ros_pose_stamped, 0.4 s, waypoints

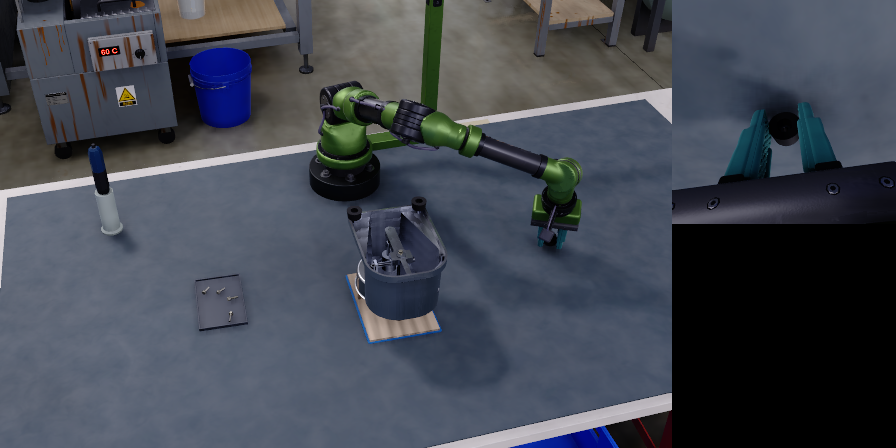R 365 361 25, -24 13 -96, -47 -88 0, 28. Camera 1641 -423 1209, -76 19 -62, 25 97 -2
pose: {position: {x: 0.3646, y: 0.3607, z: 0.0251}, orientation: {x: -0.961, y: 0.240, z: 0.132, w: 0.034}}
gripper: {position: 0.0280}

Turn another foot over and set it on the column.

pose: {position: {x: 0.3902, y: 0.3085, z: 0.1513}, orientation: {x: -0.943, y: 0.318, z: -0.029, w: -0.098}}
gripper: {position: 0.0002}
